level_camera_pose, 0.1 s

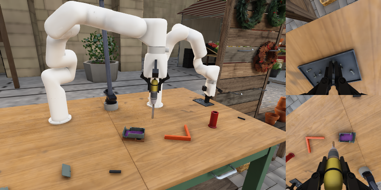R 58 202 692, 0 100 1, -100 0 7, 31. L 538 451 1204, -2 100 6, 8 7 -99, 5. Camera 480, 1 33 94, 100 -3 0
R515551423500600501400500507031 L635613551498600506508507401005

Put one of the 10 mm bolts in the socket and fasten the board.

R515550423500600500400500507000 L635613551498600507508507401000
